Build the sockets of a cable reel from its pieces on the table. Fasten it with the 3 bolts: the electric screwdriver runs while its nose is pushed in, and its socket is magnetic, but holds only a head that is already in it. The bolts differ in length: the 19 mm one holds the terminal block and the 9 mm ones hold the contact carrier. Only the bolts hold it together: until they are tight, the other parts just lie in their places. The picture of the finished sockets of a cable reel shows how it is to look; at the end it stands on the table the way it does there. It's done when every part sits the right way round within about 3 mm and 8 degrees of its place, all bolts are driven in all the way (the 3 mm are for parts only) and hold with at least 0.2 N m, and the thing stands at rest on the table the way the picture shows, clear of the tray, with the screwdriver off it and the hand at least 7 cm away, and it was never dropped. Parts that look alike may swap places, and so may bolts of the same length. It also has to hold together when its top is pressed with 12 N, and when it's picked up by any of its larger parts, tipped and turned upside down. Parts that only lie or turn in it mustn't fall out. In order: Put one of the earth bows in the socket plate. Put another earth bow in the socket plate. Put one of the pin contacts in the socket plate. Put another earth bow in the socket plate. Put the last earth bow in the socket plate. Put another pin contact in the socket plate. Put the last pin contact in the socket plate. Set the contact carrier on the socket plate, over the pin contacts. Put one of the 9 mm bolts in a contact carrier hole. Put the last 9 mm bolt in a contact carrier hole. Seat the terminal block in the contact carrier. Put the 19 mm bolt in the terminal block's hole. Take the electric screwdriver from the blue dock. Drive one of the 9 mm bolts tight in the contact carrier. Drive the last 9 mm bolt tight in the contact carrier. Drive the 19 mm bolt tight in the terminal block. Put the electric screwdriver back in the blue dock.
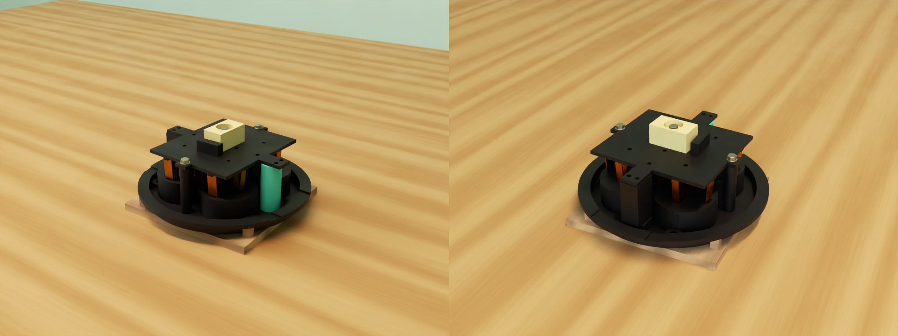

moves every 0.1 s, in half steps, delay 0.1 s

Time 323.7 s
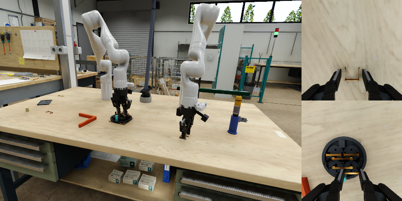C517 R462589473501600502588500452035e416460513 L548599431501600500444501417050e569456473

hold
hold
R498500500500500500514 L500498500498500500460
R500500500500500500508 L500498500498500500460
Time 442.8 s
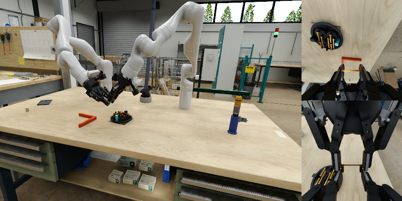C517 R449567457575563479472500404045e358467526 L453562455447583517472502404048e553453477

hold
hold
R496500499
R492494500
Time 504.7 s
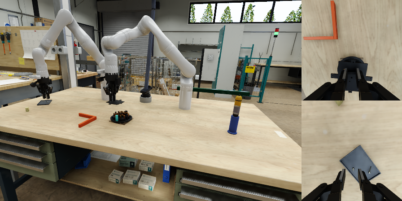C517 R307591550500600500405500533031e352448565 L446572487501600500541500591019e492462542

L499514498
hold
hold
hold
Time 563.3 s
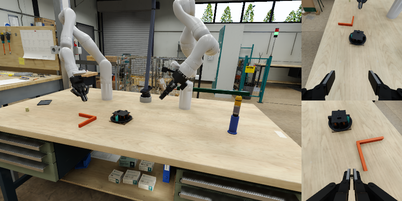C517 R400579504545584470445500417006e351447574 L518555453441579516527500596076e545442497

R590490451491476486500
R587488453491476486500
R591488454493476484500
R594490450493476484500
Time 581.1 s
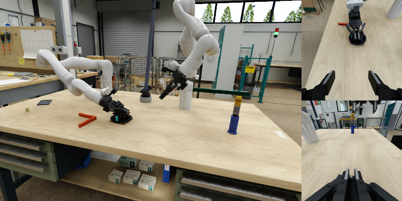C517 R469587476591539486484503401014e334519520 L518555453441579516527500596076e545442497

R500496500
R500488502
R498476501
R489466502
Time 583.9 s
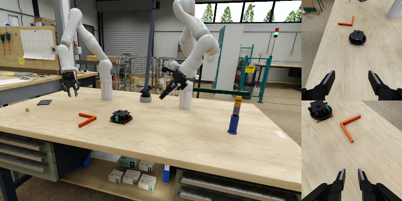C517 R369576522529588462419501442030e357442597 L518555453441579516527500596076e545442497

R407502544518522510500
R405502543518520510500
R405502543518520510500
R408502542519522508500
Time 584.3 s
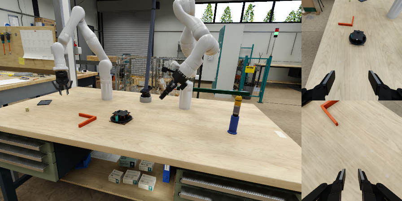C517 R350577531516594469410501455030e363439595 L518555453441579516527500596076e545442497

R410502542519522508500
R408506542519522507500
R408506542521522507500
R407506544521522505500
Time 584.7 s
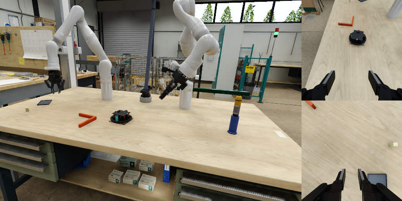C517 R331577541507598479404500471030e363438590 L518555453441579516527500596076e545442497

R409504544521520505500
R407504546519522505500
R419514538518520504500
R435532530516516504500
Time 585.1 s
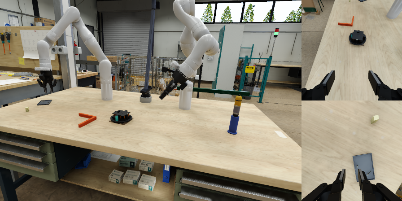C517 R312578550502600492401501486030e357442584 L518555453441579516527500596076e545442497

R462550520512508501500
R482552508506504501500
R496544501
R502530499
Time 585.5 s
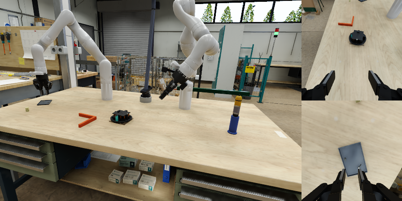C517 R302586556500600500400500495030e349448579 L518555453441579516527500596076e545442497

R500516500
R500508500
hold
hold
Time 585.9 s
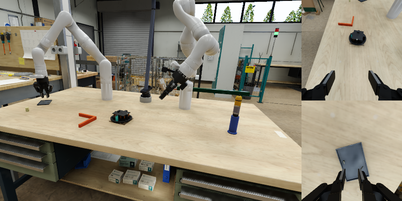C517 R302590555500600500400500495030e346450578 L518555453441579516527500596076e545442497

hold
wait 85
R500494500
R500486500
R498468500500504500500
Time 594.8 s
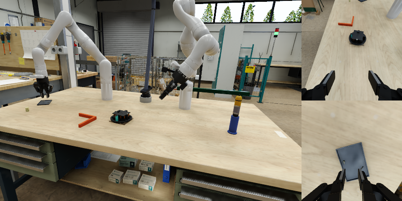C517 R302590556500600500400500495030e347450578 L518555453441579516527500596076e545442497

R498452500500508500500
R498448500500518500500
R500464500500530500500
R500484502500536498500
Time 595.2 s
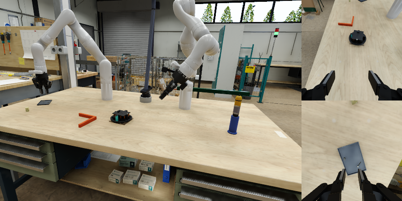C517 R302581555499600500400499501030e352446579 L518555453441579516527500596076e545442497

R498494501500538500500
R498498501500538500500
R501500502500538500500
R499500504500538500500
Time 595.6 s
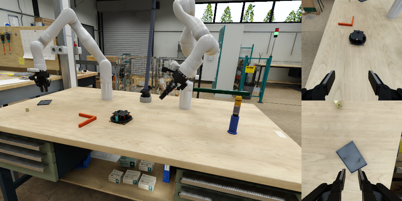C517 R301579556500600500404500528030e354445577 L518555453441579516527500596076e545442497

R500500502500538500500
R497500503500538500500
R498500501500538500500
R500500502500538500500
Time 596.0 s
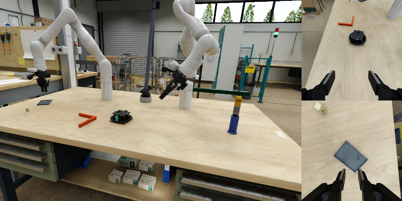C517 R301579556500600500416500554030e355445574 L518555453441579516527500596076e545442497

R499500504500540500500
R500500502500538500500
R498498501500538500500
R498500501500538500500
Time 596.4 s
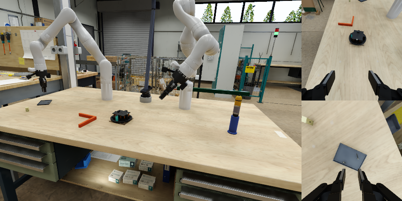C517 R301579557500600500434500575030e355445572 L518555453441579516527500596076e545442497

R498500501500538500500
R499502504500538500500
R498500501500538500500
R500500502500538500500
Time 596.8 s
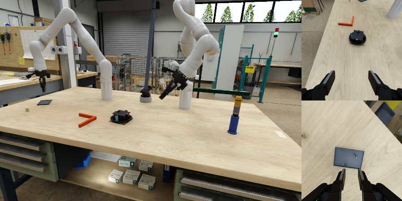C517 R300579557500600500458500591030e356445569 L518555453441579516527500596076e545442497

R497500503502538500500
R499500504500538500500
R498500501500538500500
R498500501500538500500
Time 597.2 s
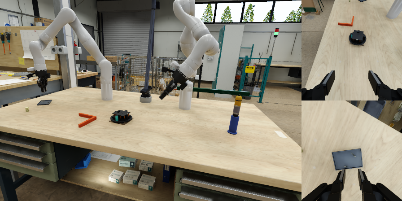C517 R300579557500600500484500599030e357445566 L518555453441579516527500596076e545442497

R498500500500538500500
R497500503500538500500
R497500503500538500500
R500502502500538500500
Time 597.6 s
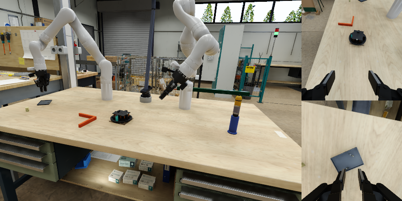C517 R299579558500600500513500599030e357446563 L518555453441579516527500596076e545442497

R499502504500538500500
R500500500500538498500
R498500501500538498500
R497500503500538500500
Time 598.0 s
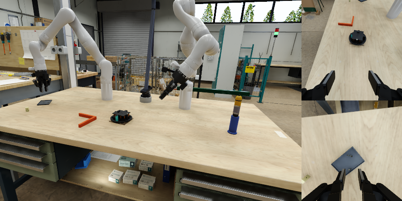C517 R299579558500600500540500592030e357446560 L518555453441579516527500596076e545442497

R499500504502538500500
R498498501500538500500
R497500503500538500500
R497500503500538500500
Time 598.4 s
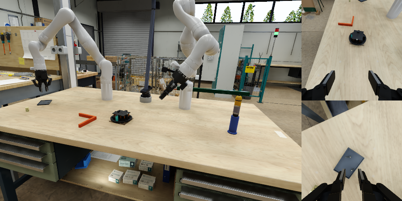C517 R299579559501600500564500577030e358447557 L518555453441579516527500596076e545442497

R500502500500538500500
R499500504500540500500
R500500502500538500500
R498500501500538500500
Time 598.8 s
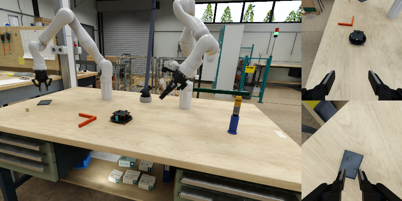C517 R298579559500600500583500556030e358448555 L518555453441579516527500596076e545442497

R498500501500538500500
R498500501500538500500
R498498501500538500500
R499500504500538498500
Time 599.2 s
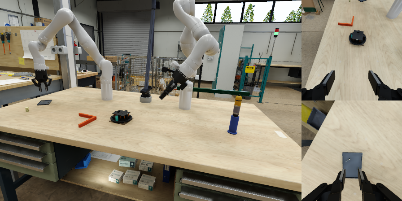C517 R298579560500600499595500531030e358449552 L518555453441579516527500596076e545442497

R498500501500538500500
R499500504500538500500
R498500501500538500500
R500500502500538500500
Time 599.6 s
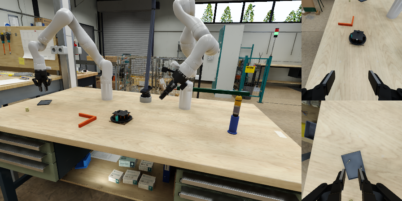C517 R297579560500600499600500503030e358451549 L518555453441579516527500596076e545442497

R498500501500538500500
R499498504500538500500
R498500501500538498500
R498502500500538498500
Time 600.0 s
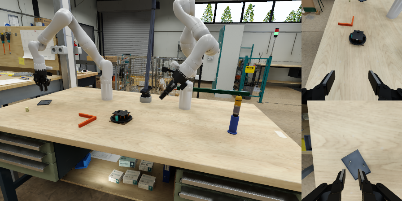C517 R297579561500600499597500475030e359452546 L518555453441579516527500596076e545442497

R497504503500538500500
R498514501500536500500
R500532502500532500500
R500544500500522500500
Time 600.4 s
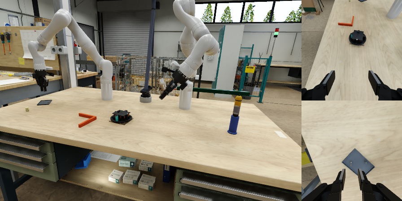C517 R297580561500600499586499449030e358455542 L518555453441579516527500596076e545442497

R500546502500512500500
R500540502
R500528502
R500512502
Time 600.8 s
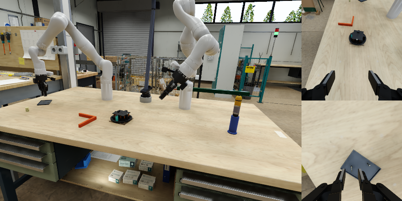C517 R297589562501600500580499440030e353460539 L518555453441579516527500596076e545442497

R500504500
R500500500
hold
hold
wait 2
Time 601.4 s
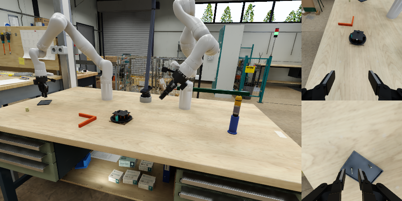C517 R297591562501600500580499440030e353461539 L518555453441579516527500596076e545442497

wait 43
R500504498500498500477
R499510498
R499518498500496500500
R497524497500492500500
R497524495500492500500
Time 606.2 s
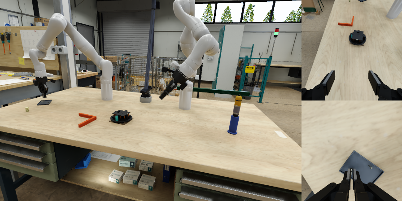C517 R296593561501600499581499442005e352462539 L518555453441579516527500596076e545442497

R497520495
R497514497500498502500
R498512500
R500508500
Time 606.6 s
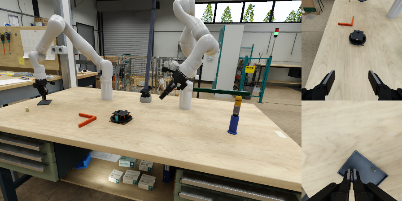C517 R296597560500600500584499445004e349464539 L518555453441579516527500596076e545442497

hold
R502502499
R503502495
R507502489
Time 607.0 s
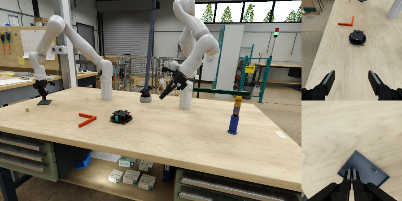C517 R295598560500600499584500445003e349464539 L518555453441579516527500596076e545442497

R510502484
R510502484
R507504487
R504504493
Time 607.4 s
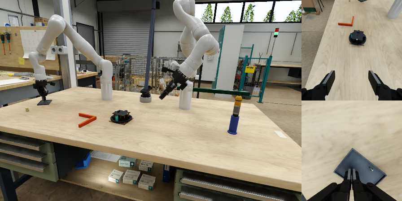C517 R297598558500600499584500445002e351464537 L518555453441579516527500596076e545442497

R501502496
hold
hold
hold
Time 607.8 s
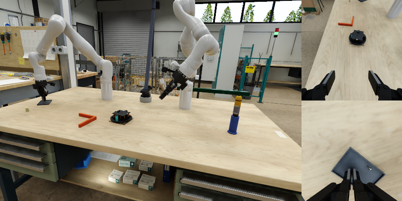C517 R297598557500600499584500445004e351464537 L518555453441579516527500596076e545442497

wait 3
R500502500500500500520
R500498500
R502492500
R501482502
R503474505
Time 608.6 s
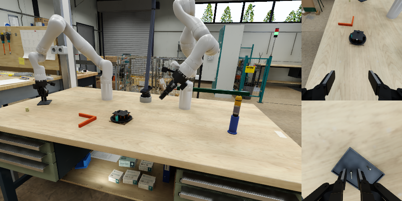C517 R298598557500600499584500445026e351464537 L518555453441579516527500596076e545442497

R505476505
R503482505
R501490502
hold
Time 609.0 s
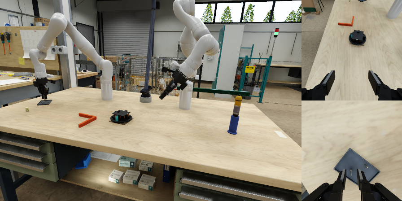C517 R298593558500600499584500445026e354461538 L518555453441579516527500596076e545442497

hold
hold
hold
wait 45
R500502500500500500489
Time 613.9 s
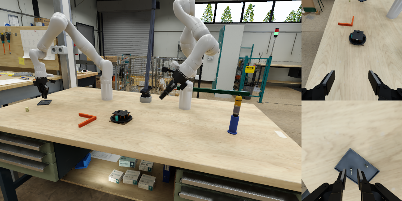C517 R298592558500600499584500445026e354460538 L518555453441579516527500596076e545442497

R500508502500496500500
R500514502500492500500
R500522502500492500500
R500528502500492500500
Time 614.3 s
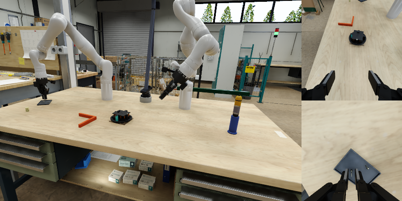C517 R298594558500600499585500448015e353461538 L518555453441579516527500596076e545442497

R501526502
R501518502
R500508500
hold
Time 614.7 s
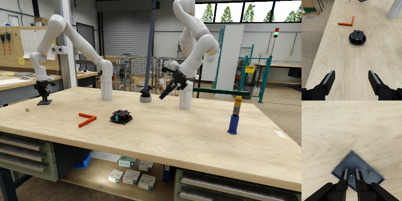C517 R298599559500600499587500451015e350463538 L518555453441579516527500596076e545442497

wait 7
R500500498
R500498498
hold
hold
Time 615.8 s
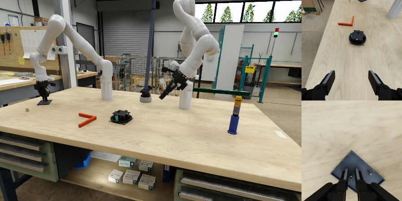C517 R298599558500600499587500450015e350464538 L518555453441579516527500596076e545442497

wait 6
R500500500500500500485
hold
hold
hold
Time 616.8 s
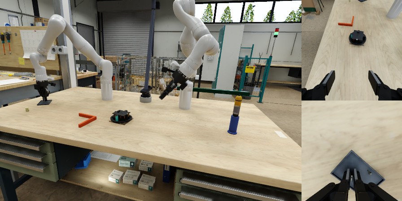C517 R298599558500600499587500450006e350463538 L518555453441579516527500596076e545442497

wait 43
R500498500
R498490500
R499476498500498500500
R503456497500494500500
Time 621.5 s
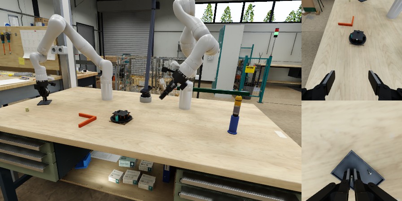C517 R298598558500600499587500450006e351463538 L518555453441579516527500596076e545442497

R510444494500488500500
R521454489500478500500
R533474483502466499500
R539490483502462499500
